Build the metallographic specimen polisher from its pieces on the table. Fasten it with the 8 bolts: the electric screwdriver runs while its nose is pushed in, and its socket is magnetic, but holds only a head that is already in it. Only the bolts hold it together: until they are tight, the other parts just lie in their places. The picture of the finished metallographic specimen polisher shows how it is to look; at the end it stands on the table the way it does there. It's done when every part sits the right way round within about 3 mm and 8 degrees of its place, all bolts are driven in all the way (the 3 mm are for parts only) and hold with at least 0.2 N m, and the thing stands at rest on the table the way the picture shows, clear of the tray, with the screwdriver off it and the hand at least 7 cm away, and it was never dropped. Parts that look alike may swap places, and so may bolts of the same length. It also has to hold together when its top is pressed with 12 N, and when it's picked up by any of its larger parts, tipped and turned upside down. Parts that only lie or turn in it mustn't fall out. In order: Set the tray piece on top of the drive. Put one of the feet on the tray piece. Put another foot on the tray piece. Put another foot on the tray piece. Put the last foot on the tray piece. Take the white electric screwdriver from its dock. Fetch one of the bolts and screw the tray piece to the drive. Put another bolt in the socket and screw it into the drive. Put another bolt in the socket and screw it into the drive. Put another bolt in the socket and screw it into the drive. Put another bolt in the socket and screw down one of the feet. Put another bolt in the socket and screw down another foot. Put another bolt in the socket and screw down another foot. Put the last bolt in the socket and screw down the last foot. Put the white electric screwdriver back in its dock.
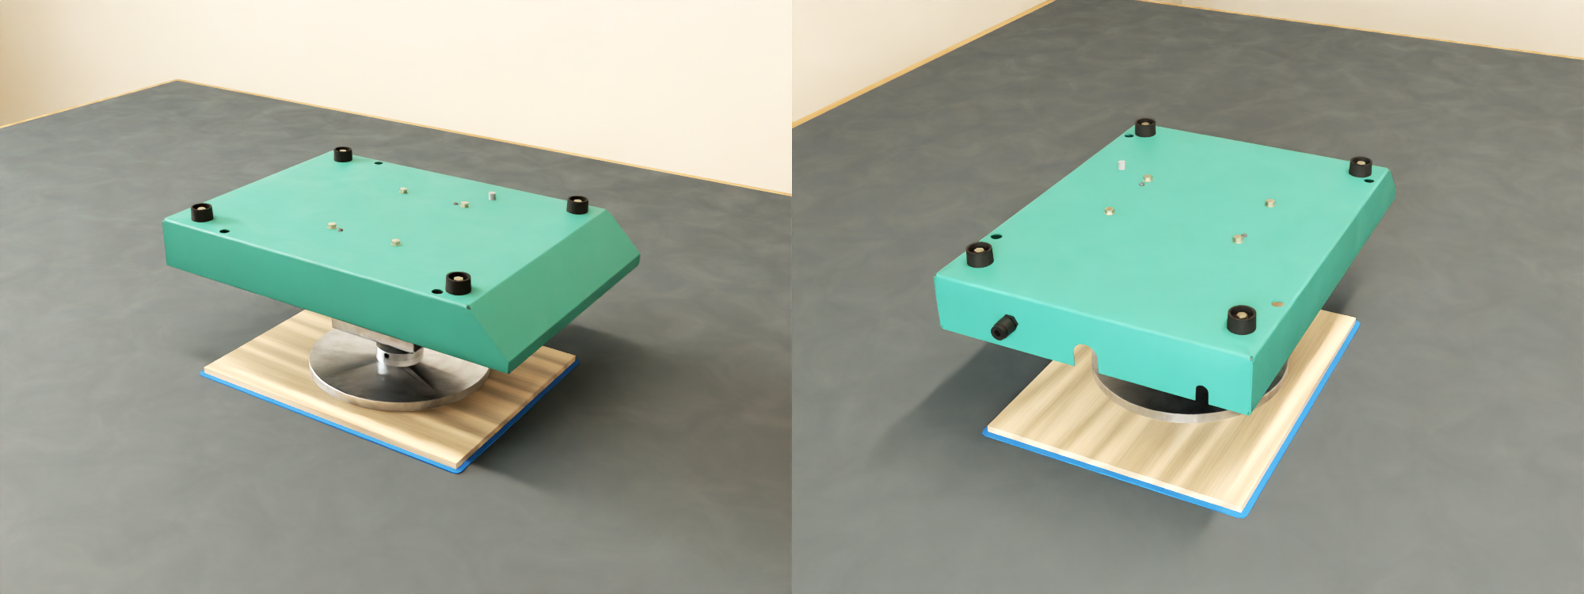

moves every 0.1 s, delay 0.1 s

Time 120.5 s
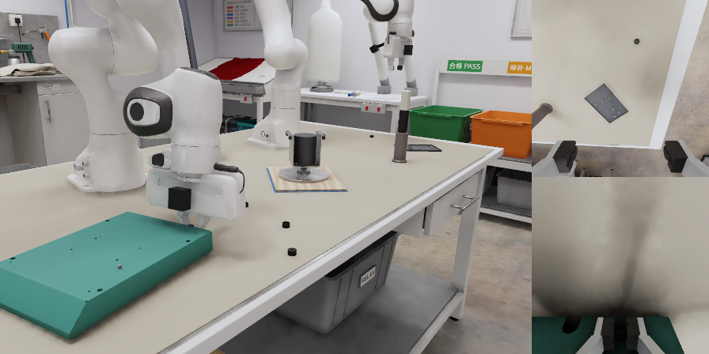C516 R469582437496599487588498452010e431438486 L623517683500600500558500581080e511423680

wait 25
R500494499501500500500
R499485499503500500500
R498475496505500499500
R498467495505500499500
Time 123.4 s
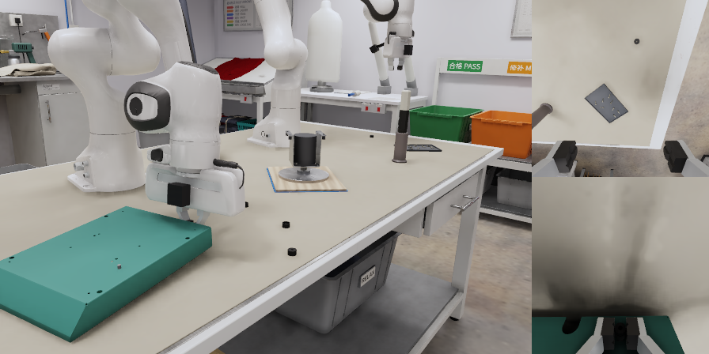C516 R468579437496599490588499452010e428437487 L623517683500600500558500581080e511423680

R497461491506500498500
R496456488506500497500
R493454485507500496500
R492454482507500496500
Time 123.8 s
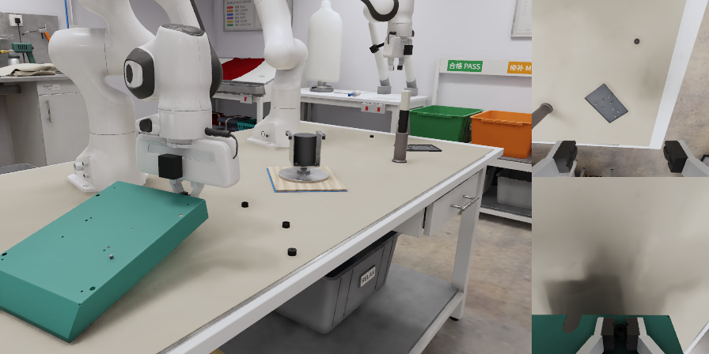C516 R467563433500600500588500452010e419430495 L623517683500600500558500581080e511423680

R491457480507500496500
R489459477507500497500
R487459475507500497500
R486460474508500496500
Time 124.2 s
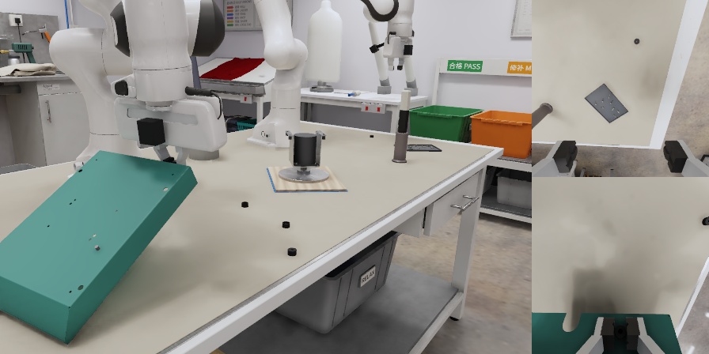C516 R463546425505599510588500452010e415426503 L623517683500600500558500581080e511423680

R485463473507500496500
R485465471507500496500
R483468469507500496500
R481470467507500496500
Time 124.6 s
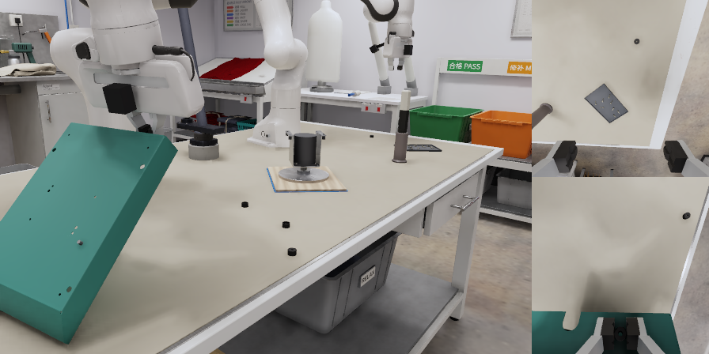C516 R458533416510597520588501452010e412425503 L623517683500600500558500581080e511423680

R479473466507500496500
R479475464507500496500
R478478463507501496500
R478480462508501495500
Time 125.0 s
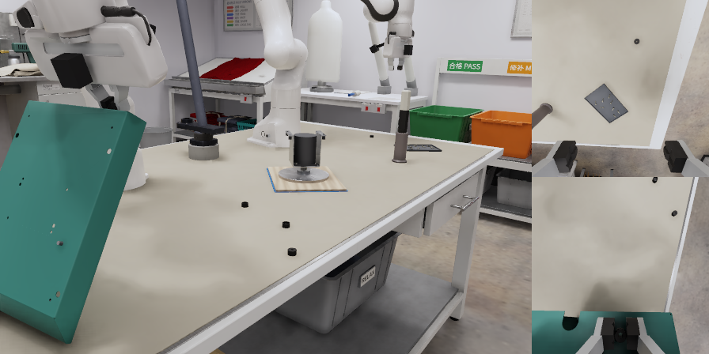C516 R449520401517593532588501452010e410429494 L623517683500600500558500581080e511423680

R479483461510500494500e488525458
R480486461512500493500
R478488463512501492500
R476490466513500491500
